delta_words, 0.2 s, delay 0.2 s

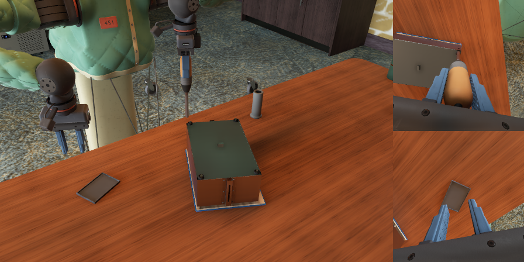R -327 581 767, 0 100 1, -99 1 -10, 34. L -33 474 1018, 0 100 0, -8 0 100, 35. Camera 791, 0 57 82, 100 0 0

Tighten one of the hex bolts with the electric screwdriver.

R right 0 L right 13 down 17 away 1 tipleft 1 close 10
